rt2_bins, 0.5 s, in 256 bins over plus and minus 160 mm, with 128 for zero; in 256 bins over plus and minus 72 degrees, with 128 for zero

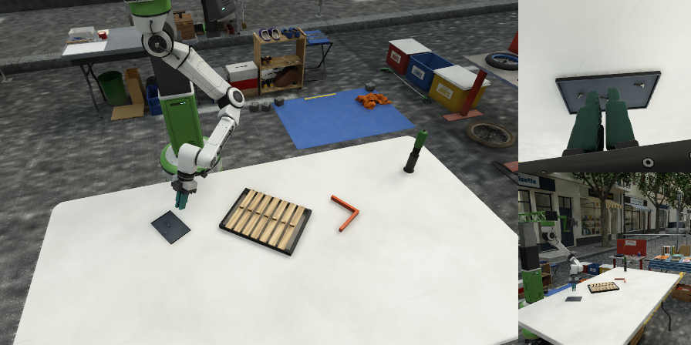R 698 -46 67, 29 -35 -89, 77 64 0, 10. Base. Camera 1609 83 1032, -71 16 -68, 24 97 -3

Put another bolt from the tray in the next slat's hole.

0 131 81 114 113 116 76 228 128 128 128
